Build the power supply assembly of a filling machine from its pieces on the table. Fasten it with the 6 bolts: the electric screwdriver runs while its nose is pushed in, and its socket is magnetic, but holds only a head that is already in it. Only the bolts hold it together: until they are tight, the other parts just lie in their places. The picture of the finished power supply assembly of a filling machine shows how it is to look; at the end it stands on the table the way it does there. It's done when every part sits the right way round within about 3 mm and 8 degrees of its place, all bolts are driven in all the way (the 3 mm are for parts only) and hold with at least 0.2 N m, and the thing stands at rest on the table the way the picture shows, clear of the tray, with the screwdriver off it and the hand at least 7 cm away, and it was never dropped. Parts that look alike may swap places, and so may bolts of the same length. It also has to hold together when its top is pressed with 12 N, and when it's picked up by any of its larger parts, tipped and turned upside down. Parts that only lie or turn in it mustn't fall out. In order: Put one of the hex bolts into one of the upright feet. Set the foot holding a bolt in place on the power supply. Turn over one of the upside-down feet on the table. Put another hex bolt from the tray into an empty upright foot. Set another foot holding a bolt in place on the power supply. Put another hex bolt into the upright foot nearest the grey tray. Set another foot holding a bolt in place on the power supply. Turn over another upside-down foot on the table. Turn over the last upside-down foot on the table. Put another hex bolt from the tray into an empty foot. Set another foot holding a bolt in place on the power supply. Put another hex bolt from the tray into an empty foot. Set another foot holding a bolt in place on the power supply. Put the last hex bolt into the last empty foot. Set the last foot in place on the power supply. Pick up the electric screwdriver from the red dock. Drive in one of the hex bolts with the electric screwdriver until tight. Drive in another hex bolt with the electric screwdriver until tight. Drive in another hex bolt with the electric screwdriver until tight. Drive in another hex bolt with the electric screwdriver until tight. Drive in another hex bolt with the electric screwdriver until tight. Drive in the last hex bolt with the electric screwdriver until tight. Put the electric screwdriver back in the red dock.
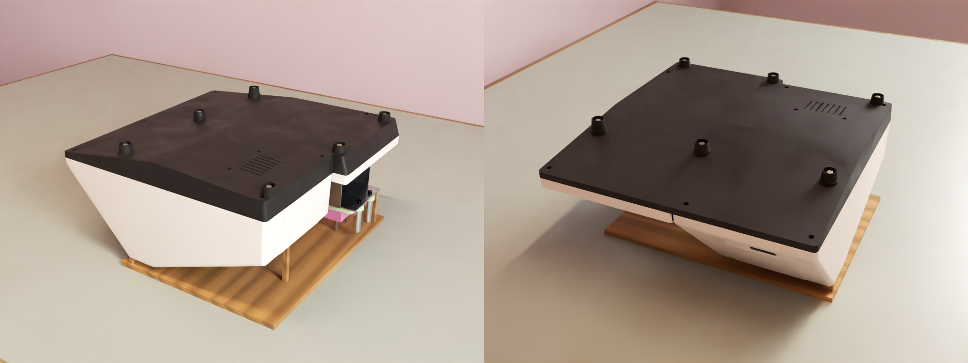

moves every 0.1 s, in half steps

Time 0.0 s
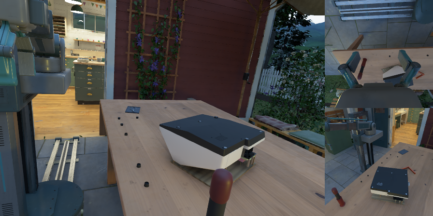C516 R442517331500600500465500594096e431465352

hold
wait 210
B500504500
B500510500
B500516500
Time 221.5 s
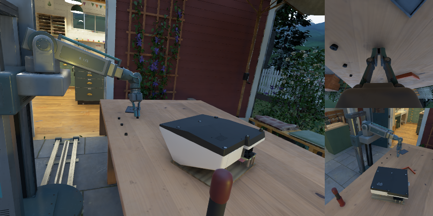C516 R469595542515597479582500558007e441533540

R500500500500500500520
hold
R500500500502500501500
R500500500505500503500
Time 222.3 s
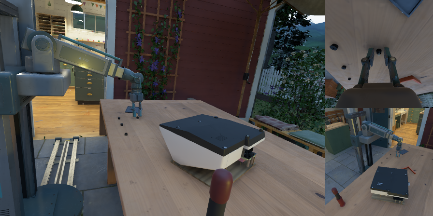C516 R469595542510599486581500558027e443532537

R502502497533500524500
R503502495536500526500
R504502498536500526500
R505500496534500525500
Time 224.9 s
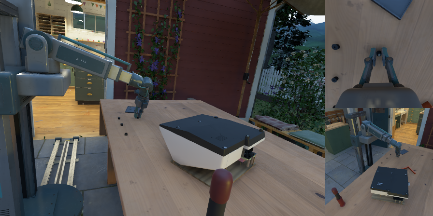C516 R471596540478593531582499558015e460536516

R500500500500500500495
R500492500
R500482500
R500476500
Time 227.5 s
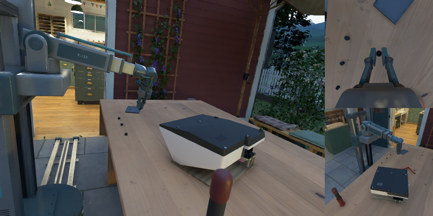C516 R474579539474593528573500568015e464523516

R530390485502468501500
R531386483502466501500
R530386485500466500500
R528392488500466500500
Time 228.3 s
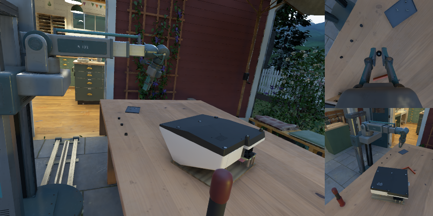C516 R482549535467593518549500587015e476497517

R511450493500484500500
R510466494500488500500
R507480495
hold
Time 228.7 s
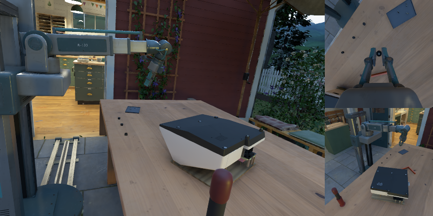C516 R483543534466593516542500591015e479492518

hold
hold
R500498500
hold
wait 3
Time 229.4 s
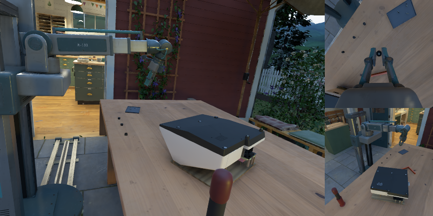C516 R483542534465593516542500591015e479491518

B500497500
B500490500
B500481500
R502500497 B500472500
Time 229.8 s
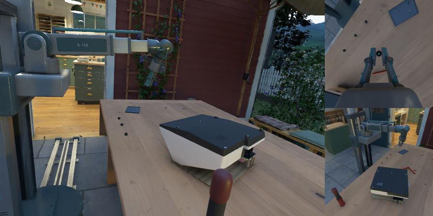C516 R485542530466593516542500591015e480491514

B500464500
B501456500
B501450499
B500444499
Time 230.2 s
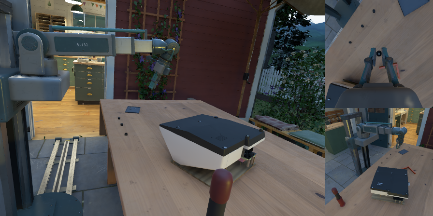C516 R493542510465593516542500591015e487491497

B500439500
B501435500
B501432500
B500431500
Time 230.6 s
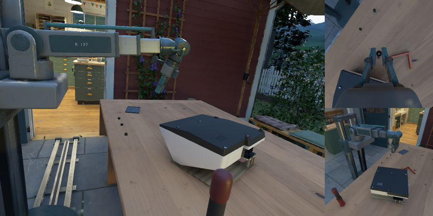C516 R503542483465592516542500591015e497491471

B501430500
B501430499
B500431499
B501433500
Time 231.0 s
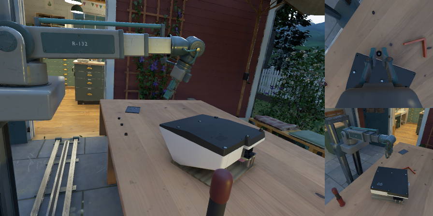C516 R513542455465592516542500591015e508491442

B501436500
B501441500
B501447499
B500453499
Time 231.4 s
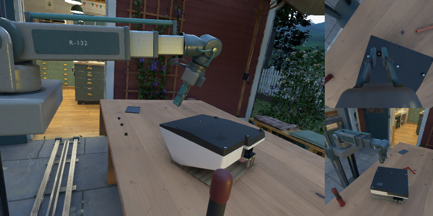C516 R522542431465592516542500591015e517491418

B500460500
B501468500
B501476500
B500484500
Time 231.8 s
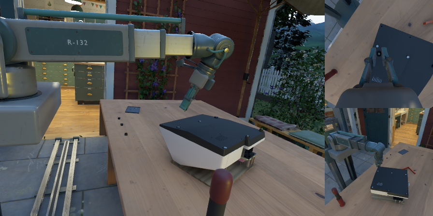C516 R527542419465592516542500591015e522491404

B500493500
hold
hold
hold
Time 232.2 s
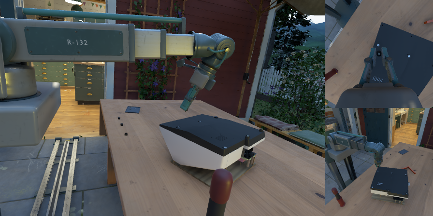C516 R527542419466593516542500591015e523491403

hold
hold
hold
hold
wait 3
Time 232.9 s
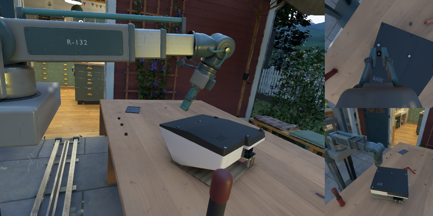C516 R527542418466593516542500591015e523491403

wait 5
R500502500
R500510500
R501524498
R501542498
R501554498
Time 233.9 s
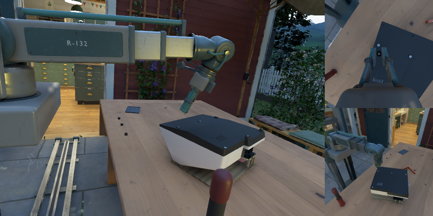C516 R527545418465592516542500591015e523494403

R502556497
R502548497
R502536497
R501522498
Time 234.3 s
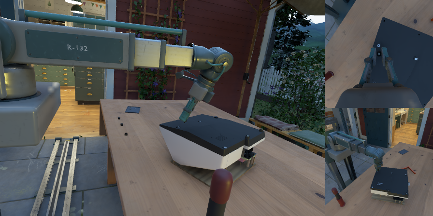C516 R527552418465592516542500591015e523500402

R500512500
hold
hold
hold
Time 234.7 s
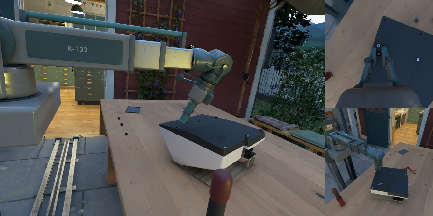C516 R527554418466593516542500591015e523502402

hold
hold
R500500500500498500500
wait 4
R495502501
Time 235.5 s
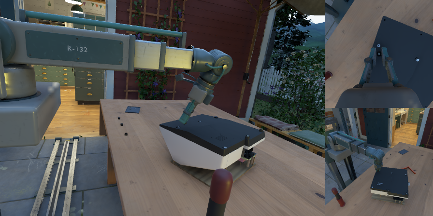C516 R527554418465593516541500591015e523502402

R485506505
R477508507
R476510509
R480512507
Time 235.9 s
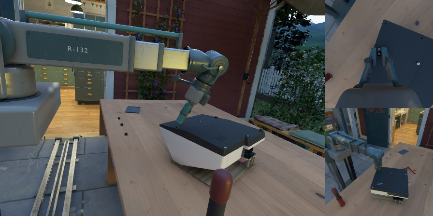C516 R525556419465593516541500591015e520502403

R485512505
R492510502
hold
R498504499
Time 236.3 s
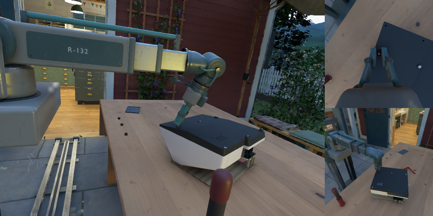C516 R523557419465593516541500591015e519504404

R500502500
hold
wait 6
R500504500
R499506502
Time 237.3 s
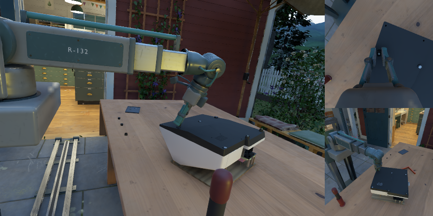C516 R523558419465593516541500591015e519504404

R499508502
R499508502
R500508500
hold
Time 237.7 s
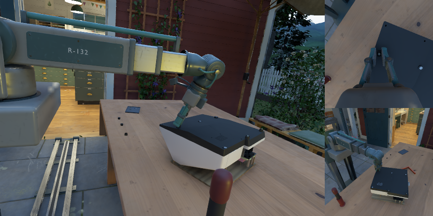C516 R523559420465593516541500591015e518505404

R502504501
R501502503
hold
R501500503
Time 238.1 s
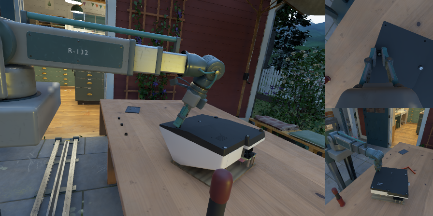C516 R523559420465593516541500591015e519506404

R501500503
hold
hold
hold
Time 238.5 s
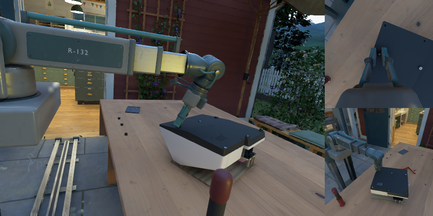C516 R523559420465593516541500591015e519506404

hold
hold
hold
hold
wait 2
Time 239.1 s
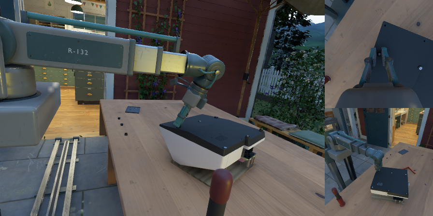C516 R523559420465593516541500591015e519506404

R501500503
hold
hold
hold
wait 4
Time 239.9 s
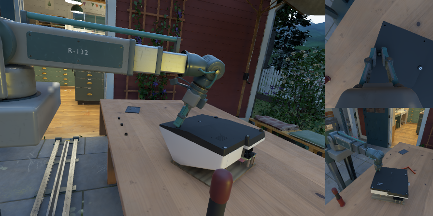C516 R523559420465593515541500591015e519505404

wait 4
R501500498
R499500497
hold
hold
R499504497
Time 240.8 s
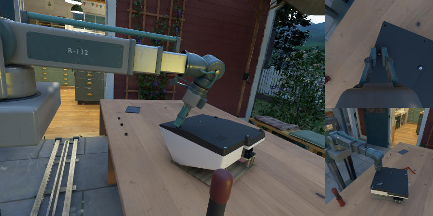C516 R523559420465593516541500591015e519505404

hold
hold
hold
hold
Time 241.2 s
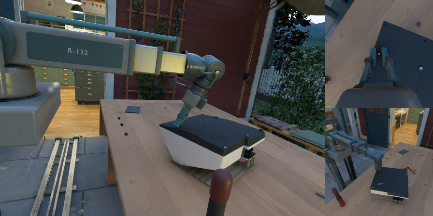C516 R523559420465592516541500591015e519506404

hold
hold
hold
hold
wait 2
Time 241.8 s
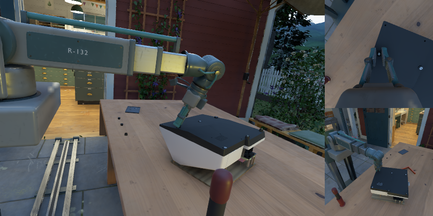C516 R523559420465592516541500591015e519506404

R500502500500500500514
R500502500500500500509
hold
hold
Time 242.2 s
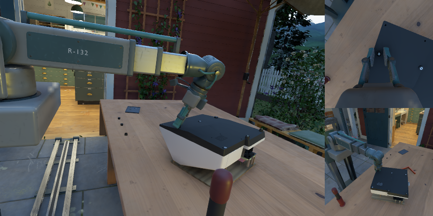C516 R523560420465592516541500591024e519506404

hold
R501492498
R501484498
R506472497
